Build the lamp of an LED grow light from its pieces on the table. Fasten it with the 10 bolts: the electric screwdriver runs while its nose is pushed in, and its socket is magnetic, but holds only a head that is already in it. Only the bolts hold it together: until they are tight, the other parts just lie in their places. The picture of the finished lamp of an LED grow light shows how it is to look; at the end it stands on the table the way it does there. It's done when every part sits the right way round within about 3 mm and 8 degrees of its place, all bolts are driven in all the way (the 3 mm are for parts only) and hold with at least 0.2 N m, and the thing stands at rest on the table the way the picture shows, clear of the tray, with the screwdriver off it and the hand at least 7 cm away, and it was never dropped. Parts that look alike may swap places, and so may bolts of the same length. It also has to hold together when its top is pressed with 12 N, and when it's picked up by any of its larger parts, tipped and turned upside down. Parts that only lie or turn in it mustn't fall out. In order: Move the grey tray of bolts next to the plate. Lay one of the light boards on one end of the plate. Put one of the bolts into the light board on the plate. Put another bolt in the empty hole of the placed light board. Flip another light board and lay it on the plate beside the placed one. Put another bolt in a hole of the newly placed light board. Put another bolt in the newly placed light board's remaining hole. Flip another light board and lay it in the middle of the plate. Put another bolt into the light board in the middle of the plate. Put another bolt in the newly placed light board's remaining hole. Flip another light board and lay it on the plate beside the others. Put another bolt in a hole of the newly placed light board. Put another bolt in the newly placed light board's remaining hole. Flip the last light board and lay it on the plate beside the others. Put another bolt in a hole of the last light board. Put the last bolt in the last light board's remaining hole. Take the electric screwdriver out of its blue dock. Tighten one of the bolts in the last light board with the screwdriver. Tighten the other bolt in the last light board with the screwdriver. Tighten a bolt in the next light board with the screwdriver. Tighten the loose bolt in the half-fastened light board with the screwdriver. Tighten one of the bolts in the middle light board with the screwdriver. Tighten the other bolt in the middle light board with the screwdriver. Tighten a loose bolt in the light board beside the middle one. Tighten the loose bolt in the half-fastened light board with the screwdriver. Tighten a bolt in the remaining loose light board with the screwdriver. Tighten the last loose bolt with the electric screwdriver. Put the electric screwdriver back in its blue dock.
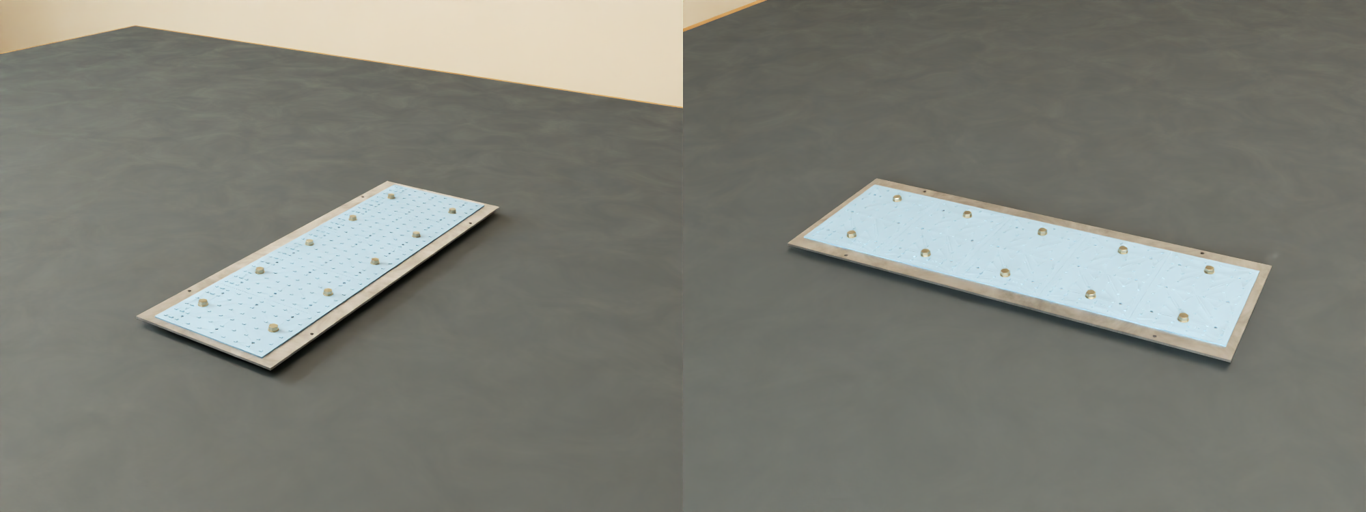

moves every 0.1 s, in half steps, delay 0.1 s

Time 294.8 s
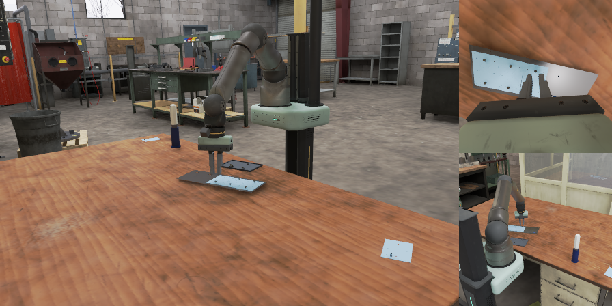C515 R487602564498600493403500525013e526487630

R513476525514528493500
R521480539520538489500
R524484547523546486500
R528490553525552482500e508498497
R531494556524556480500
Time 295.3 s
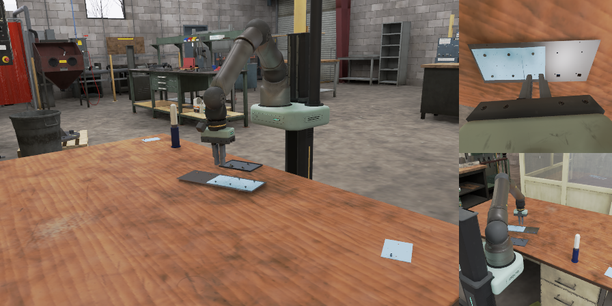C515 R492597574508599509418502557013e529484630

R530496554523556477500
R528496553520556474500
R529498551516556472500
R529498549514554471500
R532498548512554470500
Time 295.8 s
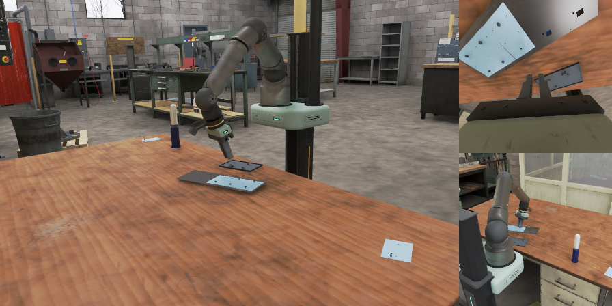C515 R500595589538591514460502592013e523482633

R531500545507554468500
R531500541502556468500e462484528
R530502538500556468500
R528500538498554469500
R526502537493554469500
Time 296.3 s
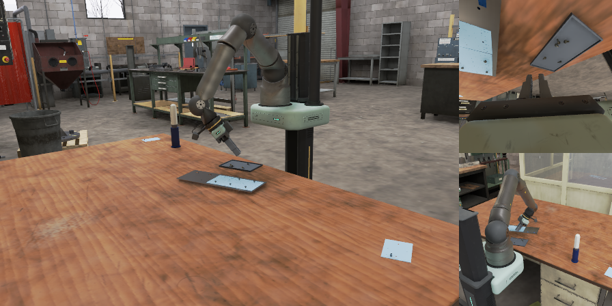C515 R510595600565575490513502599013e512477642

R526504537489556469500
R523504538486556472500
R521506539485554474500e440508545
R517510537484550476500
R511514531484544480500
